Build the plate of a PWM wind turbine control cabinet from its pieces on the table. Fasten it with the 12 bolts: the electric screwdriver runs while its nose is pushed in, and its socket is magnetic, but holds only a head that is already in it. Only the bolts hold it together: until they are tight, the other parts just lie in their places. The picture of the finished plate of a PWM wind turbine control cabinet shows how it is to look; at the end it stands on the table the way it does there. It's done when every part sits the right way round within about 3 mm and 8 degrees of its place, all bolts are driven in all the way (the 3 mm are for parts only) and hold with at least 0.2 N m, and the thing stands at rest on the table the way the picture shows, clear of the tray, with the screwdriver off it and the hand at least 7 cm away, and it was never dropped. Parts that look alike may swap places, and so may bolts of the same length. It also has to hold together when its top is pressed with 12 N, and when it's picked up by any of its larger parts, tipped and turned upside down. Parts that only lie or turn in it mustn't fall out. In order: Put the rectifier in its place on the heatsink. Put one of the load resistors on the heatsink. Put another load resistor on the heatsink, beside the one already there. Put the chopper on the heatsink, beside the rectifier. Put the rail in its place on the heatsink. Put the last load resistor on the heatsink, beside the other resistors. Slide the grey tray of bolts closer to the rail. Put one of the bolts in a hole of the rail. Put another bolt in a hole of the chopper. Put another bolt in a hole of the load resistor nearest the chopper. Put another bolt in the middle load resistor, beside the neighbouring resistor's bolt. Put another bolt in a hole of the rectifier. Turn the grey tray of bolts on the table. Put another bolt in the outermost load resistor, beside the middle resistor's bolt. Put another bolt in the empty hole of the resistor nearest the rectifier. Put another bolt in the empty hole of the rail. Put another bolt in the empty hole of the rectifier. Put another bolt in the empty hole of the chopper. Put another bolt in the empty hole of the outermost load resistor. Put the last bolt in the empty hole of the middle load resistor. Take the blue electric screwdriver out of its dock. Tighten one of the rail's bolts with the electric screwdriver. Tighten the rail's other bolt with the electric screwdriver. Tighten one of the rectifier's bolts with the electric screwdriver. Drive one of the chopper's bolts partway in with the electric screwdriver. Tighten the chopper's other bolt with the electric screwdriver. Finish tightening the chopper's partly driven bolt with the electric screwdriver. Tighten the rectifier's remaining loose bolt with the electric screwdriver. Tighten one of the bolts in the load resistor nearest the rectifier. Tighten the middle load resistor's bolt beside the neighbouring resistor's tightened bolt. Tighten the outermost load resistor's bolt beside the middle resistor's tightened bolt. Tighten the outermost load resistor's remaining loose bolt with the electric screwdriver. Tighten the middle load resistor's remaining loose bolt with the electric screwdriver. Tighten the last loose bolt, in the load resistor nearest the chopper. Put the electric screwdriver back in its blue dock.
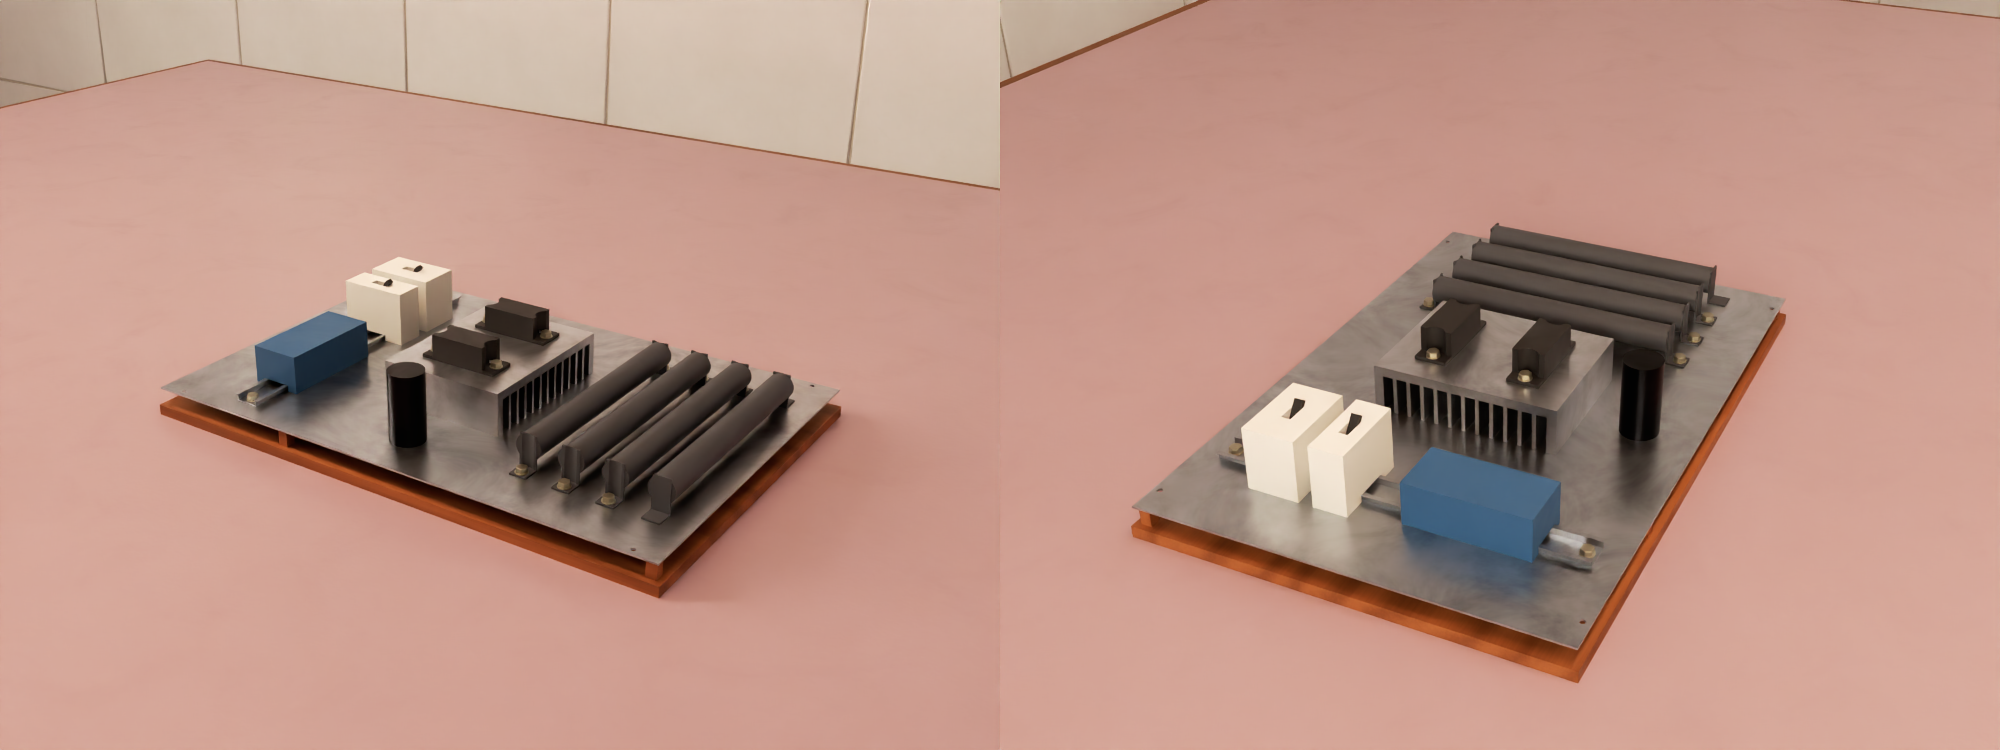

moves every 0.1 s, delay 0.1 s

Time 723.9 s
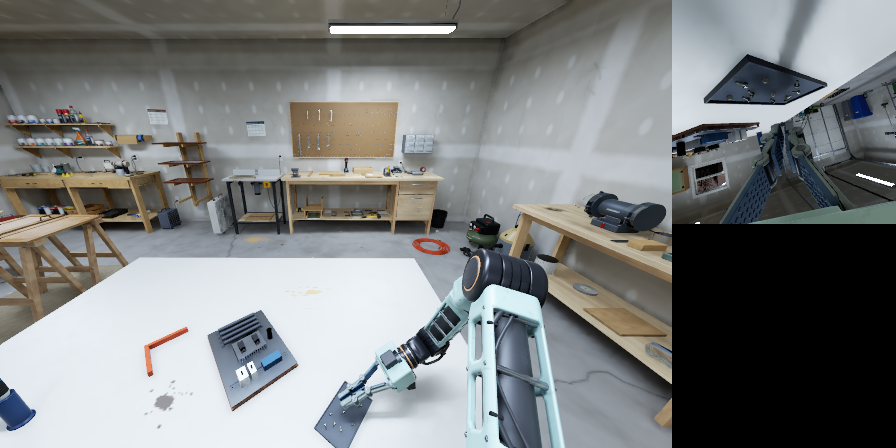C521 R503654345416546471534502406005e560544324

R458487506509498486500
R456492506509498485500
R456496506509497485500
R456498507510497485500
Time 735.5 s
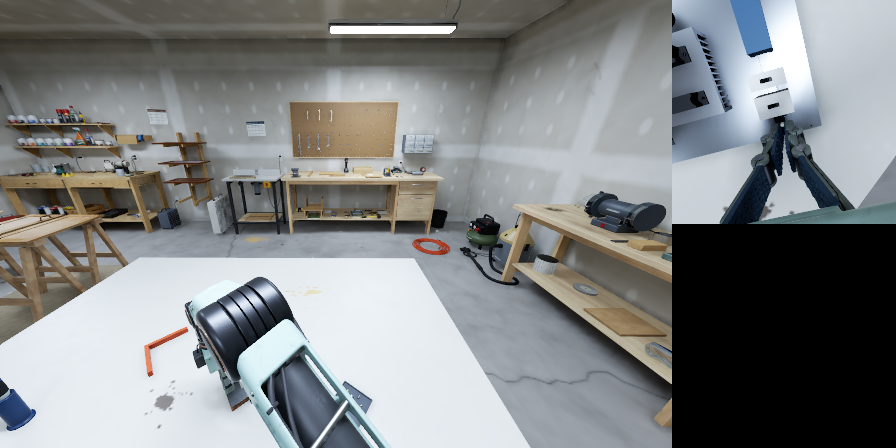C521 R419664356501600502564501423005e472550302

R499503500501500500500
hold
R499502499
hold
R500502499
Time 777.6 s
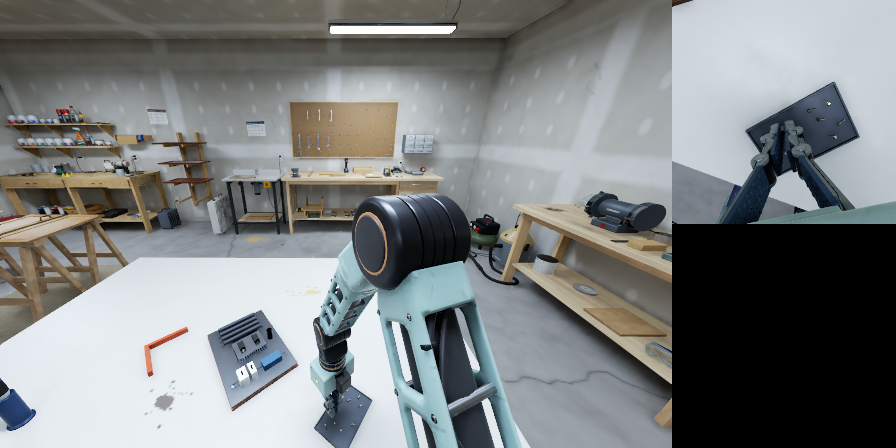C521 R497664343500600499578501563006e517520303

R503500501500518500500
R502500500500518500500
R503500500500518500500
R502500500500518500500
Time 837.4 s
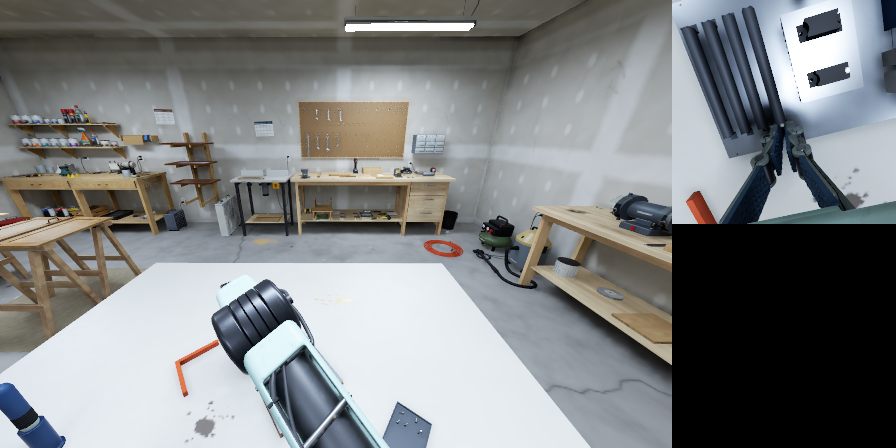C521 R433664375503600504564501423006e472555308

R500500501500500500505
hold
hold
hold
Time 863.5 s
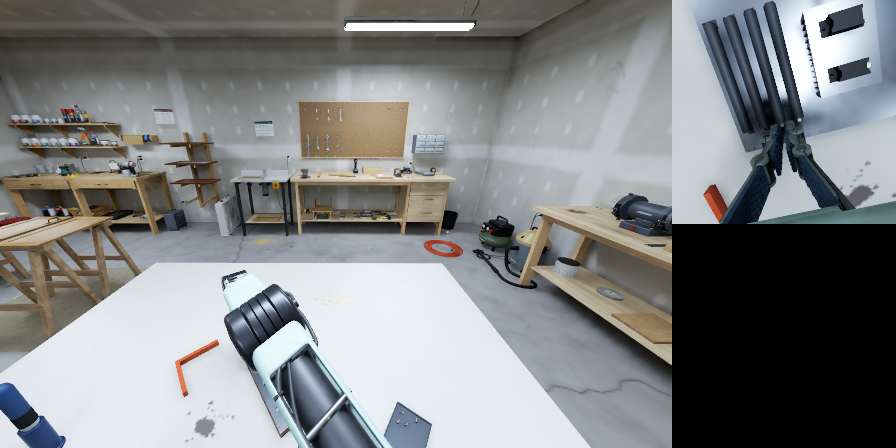C521 R429663380502600503564501423006e473560312

R500501501
R500501500
R500502500
hold
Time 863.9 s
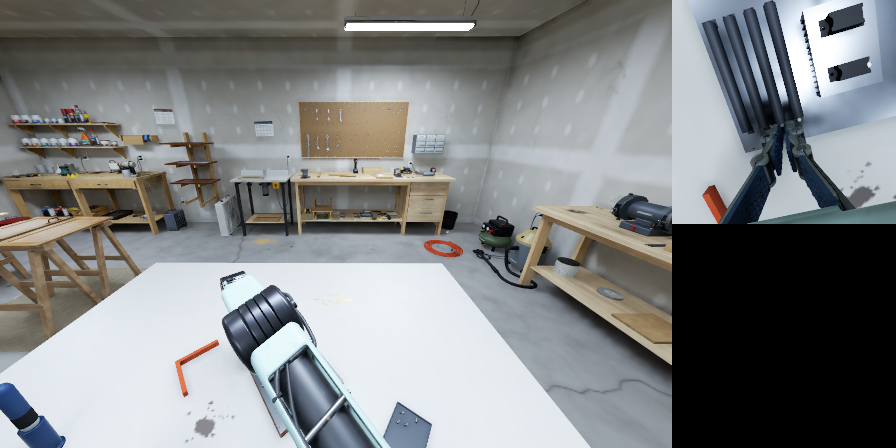C521 R429663380502600503563501423006e473561312

R500501500
R500502500
hold
R500500500
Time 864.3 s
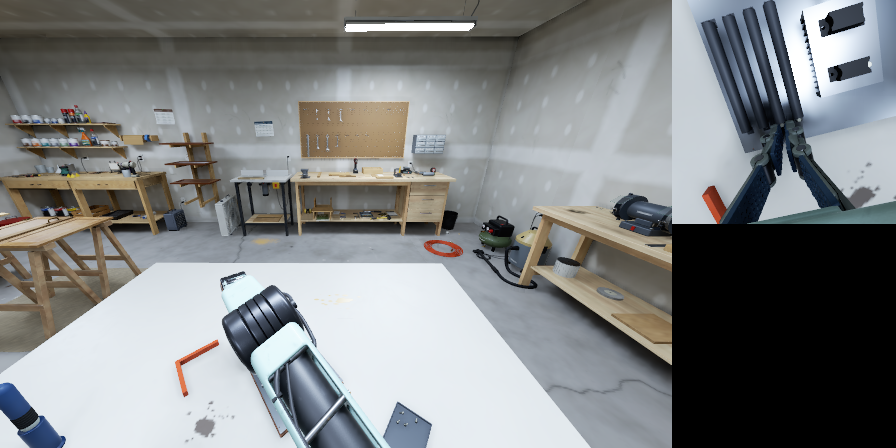C521 R429663380502600503563501423006e473561312

hold
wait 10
R500499500
hold
R500499500500500502500
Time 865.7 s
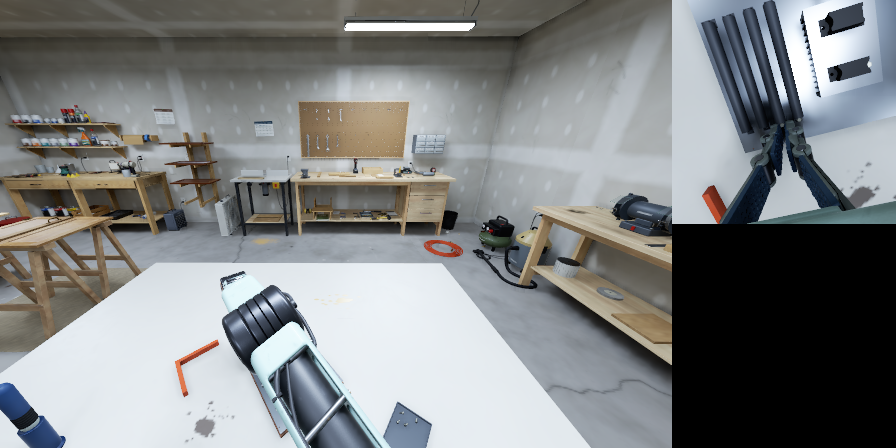C521 R429663380502600503563501423006e473561312

R500500500
R500500500500500501500
R500502500
R500502500
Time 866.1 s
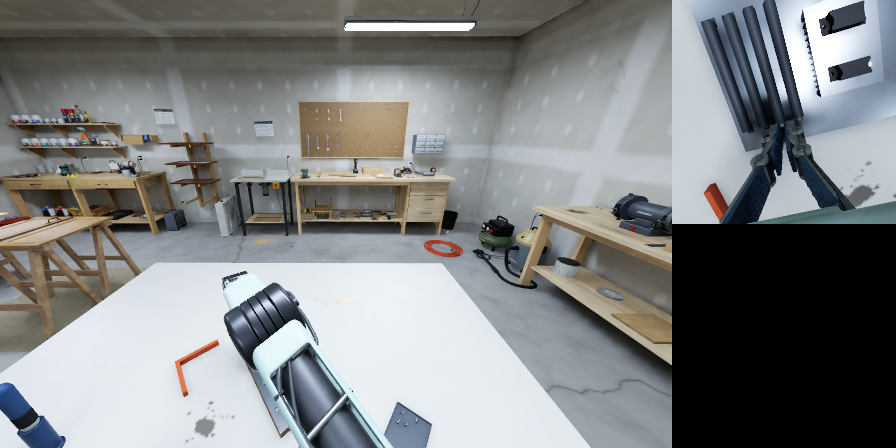C521 R429663380500600503563503423006e474559312

hold
R500501500
hold
hold
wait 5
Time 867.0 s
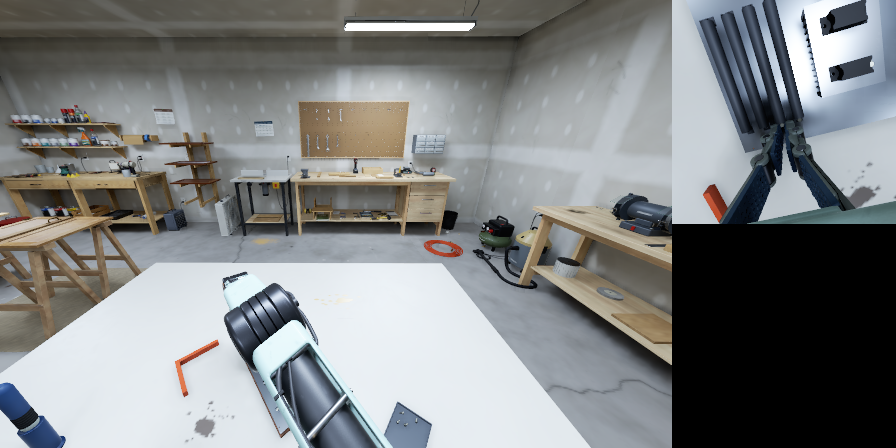C521 R429664380500600503563502423006e474560312

hold
R500501500
hold
R500501500
R500501500
R500502500
hold
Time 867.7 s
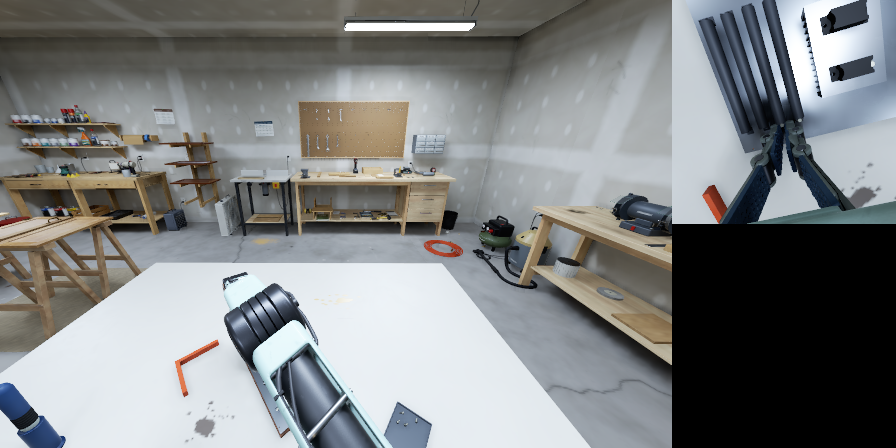C521 R429664380500600503563502423006e473560312

R500501500
R500501500
hold
R500502500
hold
R500500500
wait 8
R500501500
R500502500499500499500
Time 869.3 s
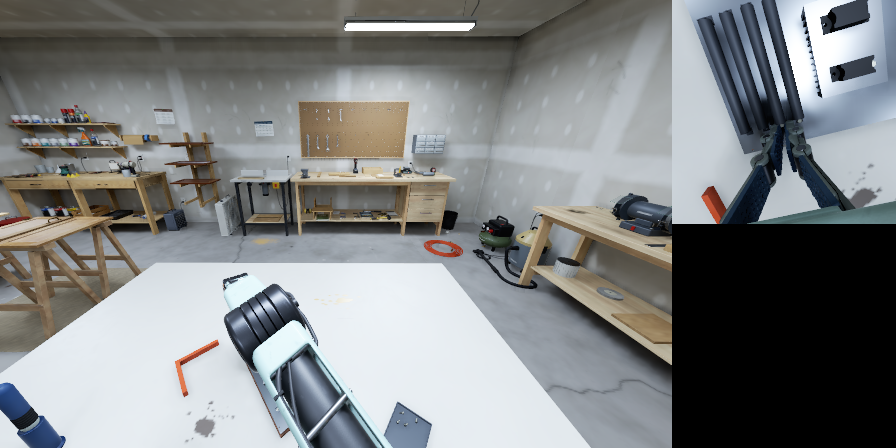C521 R429665380500600503563502423006e473560312

R500503500
R499503501
R499502500
R499502499
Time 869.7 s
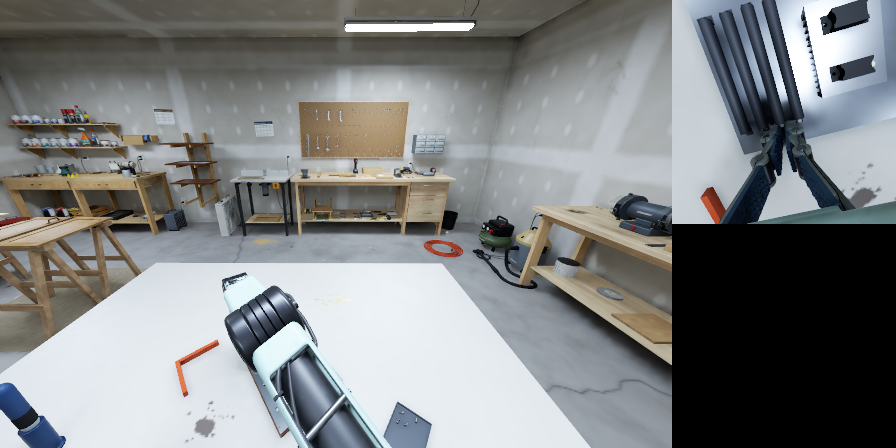C521 R429665380501600502563501423006e473562313

R500502499
R501502499
hold
R501502501
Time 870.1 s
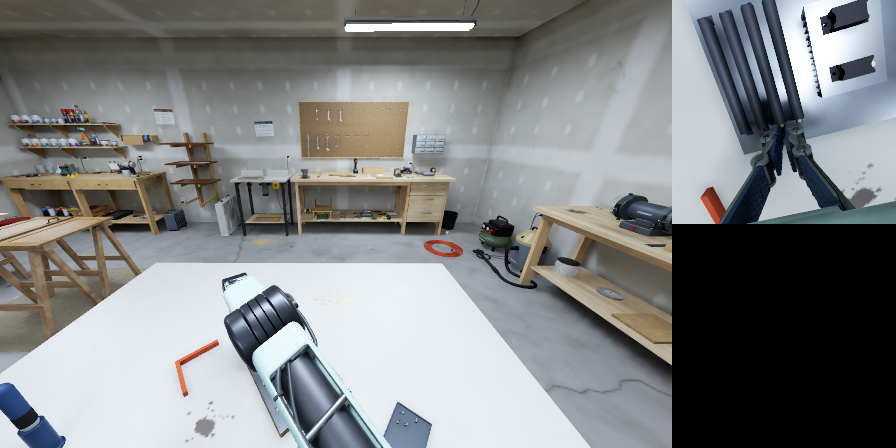C521 R429665380501600503563502423006e473561312

R500502501
R499502501
R499502500
R500501500
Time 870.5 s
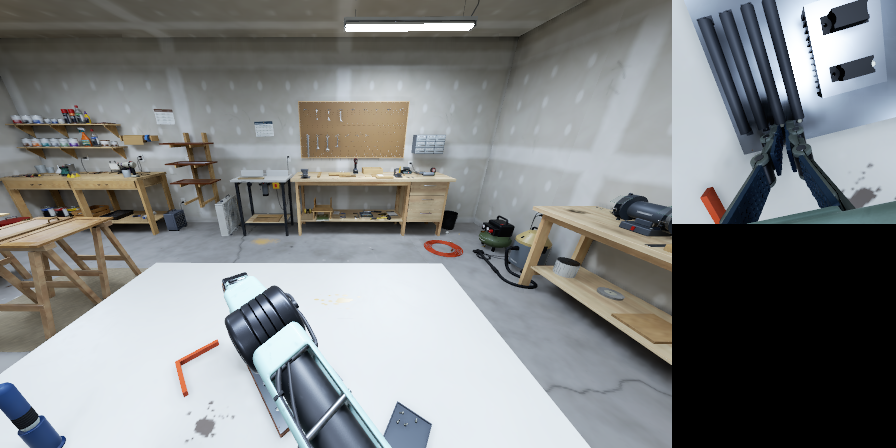C521 R429665380501600502563501423006e473562313

hold
R500502500
hold
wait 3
Re504498503
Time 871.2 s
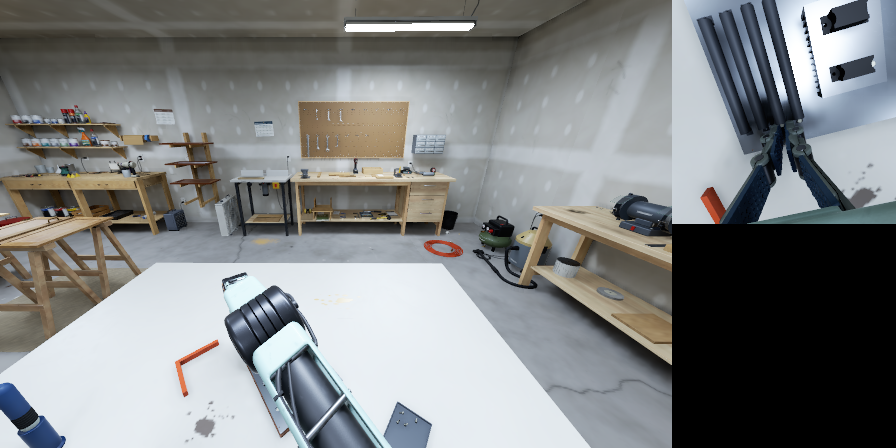C521 R429665380501600502563501423006e473561313

hold
hold
R500502500500500500505
R500502500500500500507
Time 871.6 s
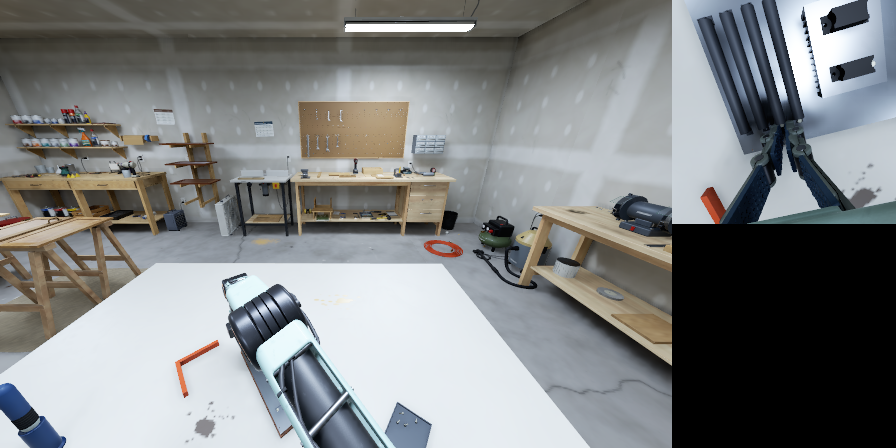C521 R429665380501600503563501423006e474561313

hold
hold
hold
hold
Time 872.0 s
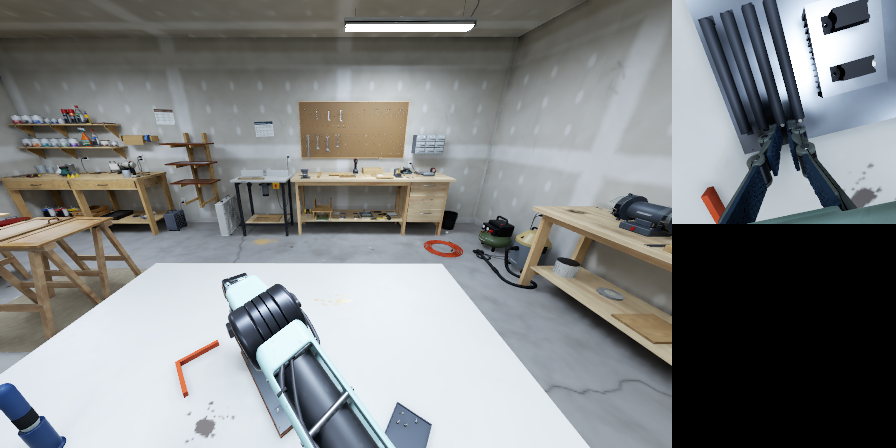C521 R429665380501600503564502423013e474561313

hold
hold
hold
hold
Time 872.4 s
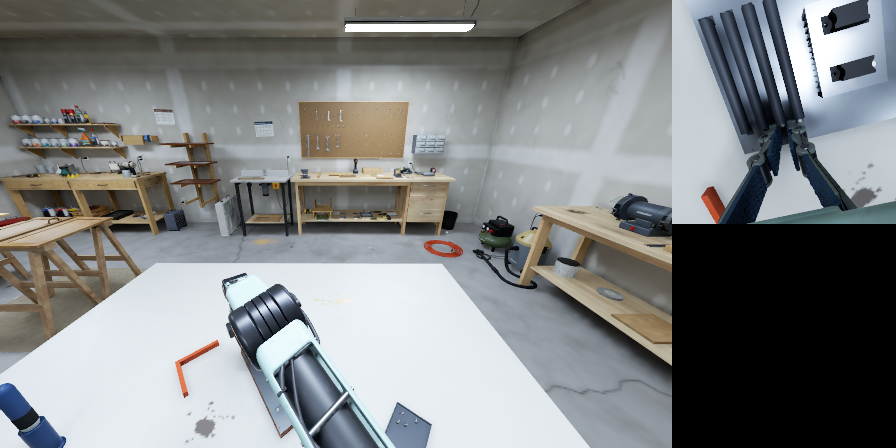C521 R429665380501600503564502423013e474561313

hold
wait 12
R500501499
R500500499
R500498499
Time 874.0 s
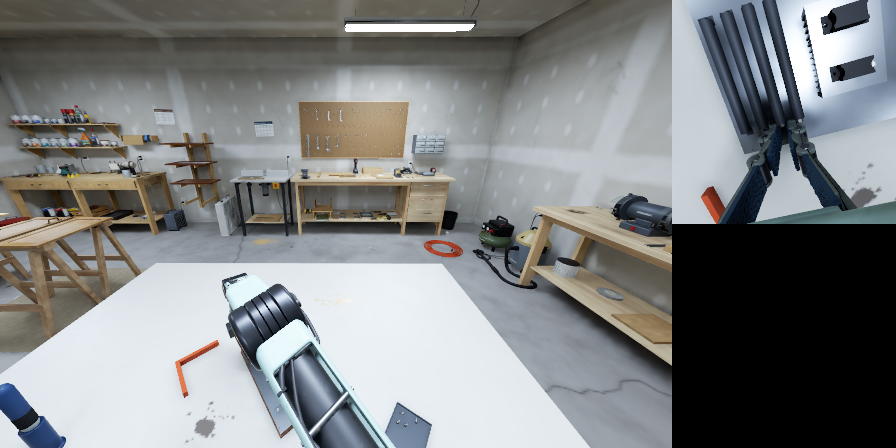C521 R429665380501600503564502423013e474561313

R499494499
R499489499
R501486498
R506484497500502500504
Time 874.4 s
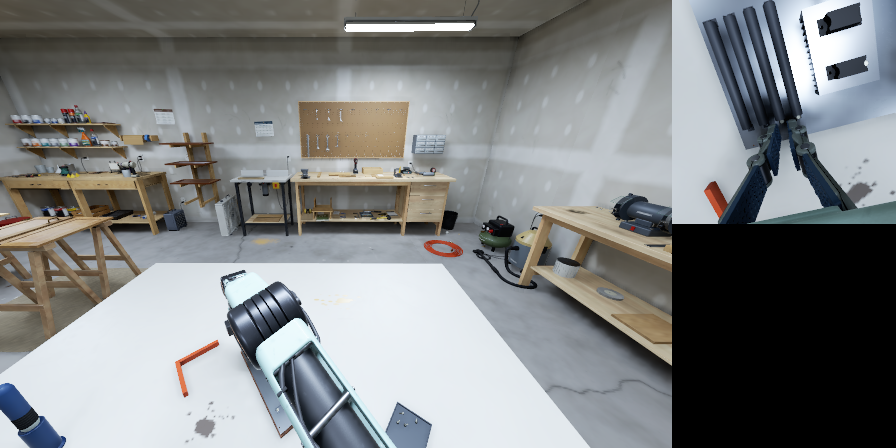C521 R429661380501600503563502423013e474559313

R512481496500504500500
R520480494500506500500
R529482492499509500500
R538486490499511500500
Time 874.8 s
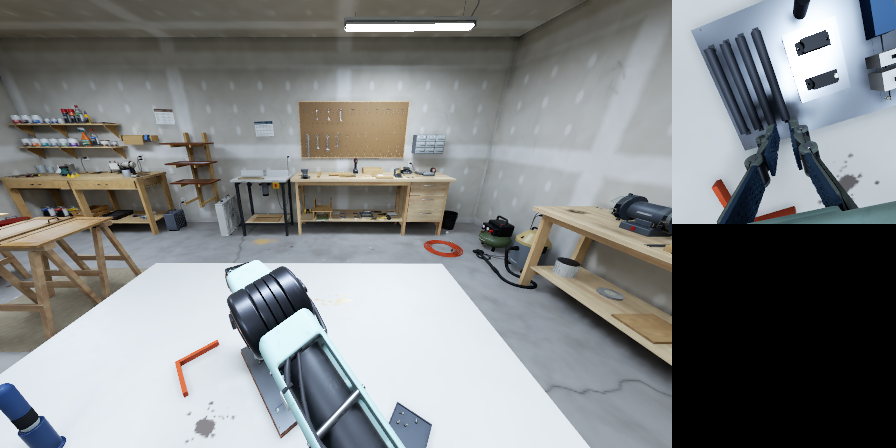C521 R436653377501600503558502418017e477550309

R543491490500512500500
R547495489500513500500
R548498489500514500500
R547500488499514500500
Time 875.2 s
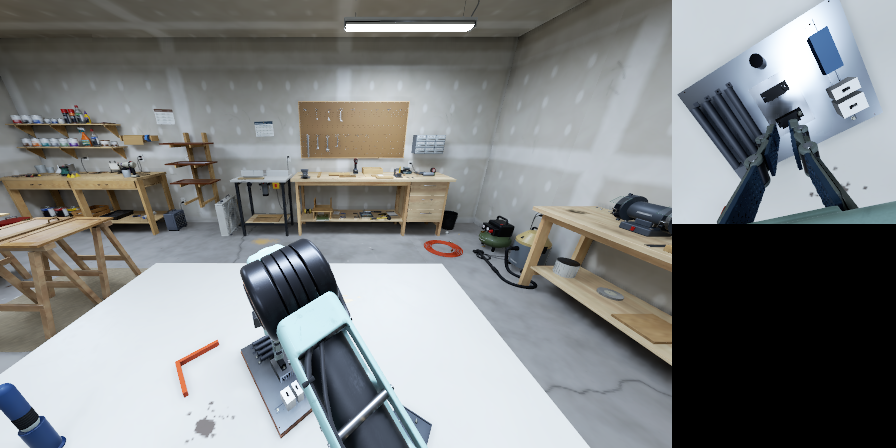C521 R455650373500600503541503409017e485537304

R547500487499514500500
R547500488500513500500
R546500488500513500500
R548501488499514499500
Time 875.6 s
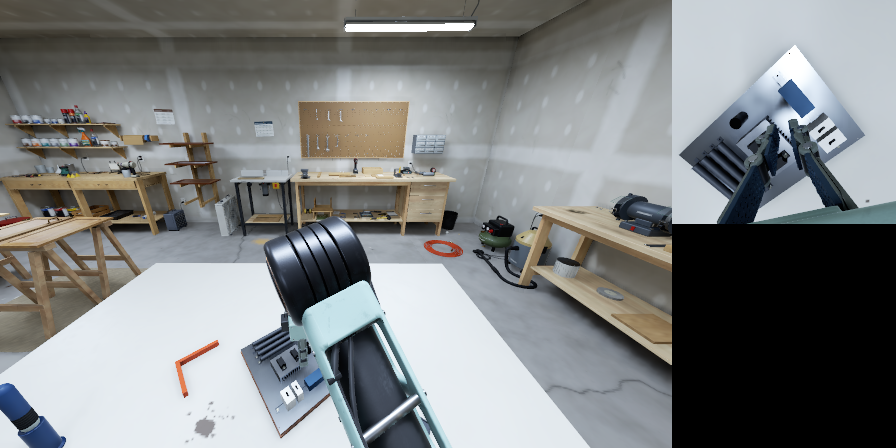C521 R476650368500600503521503402017e494528301

R547500489499513499500
R548500488499513500500
R548500489500514500500
R547500489500514500500
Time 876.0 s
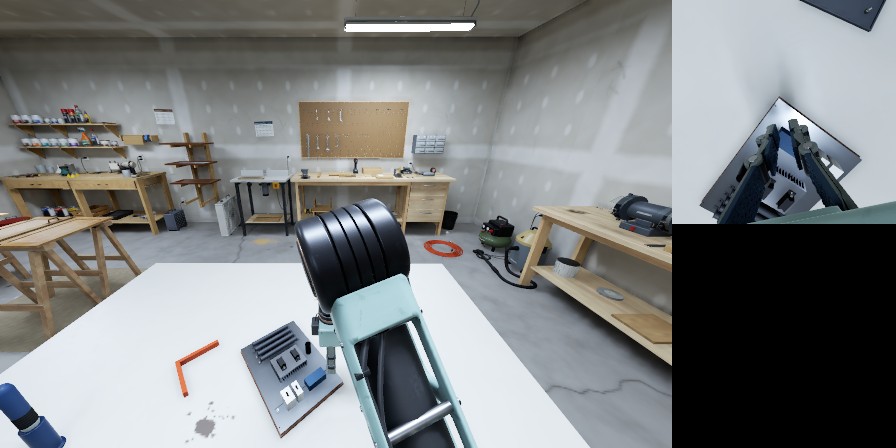C521 R497650363500600502500502400017e502522298

R546500489499513500500
R546502489499513499500
R546504489499513499500
R544508489500513500500
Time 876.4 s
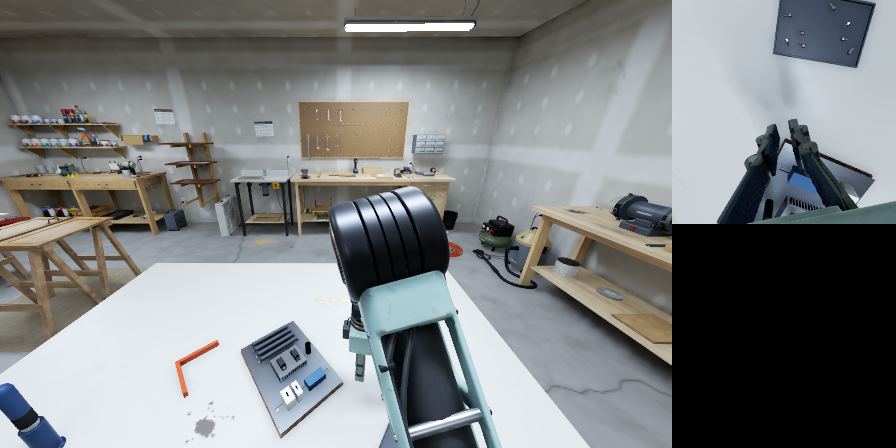C521 R518651358500600502479502402017e510519297

R541514490500512500500
R536519491500510499500
R528521493500508499500
R519518495500505500500
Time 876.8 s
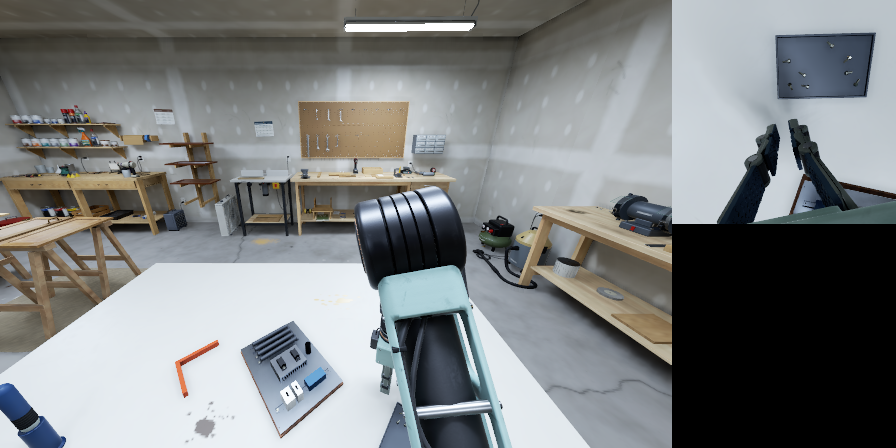C521 R536658354500600502462502408017e517520303

R513513497500503500500
R507508499500502500500
hold
R500500500
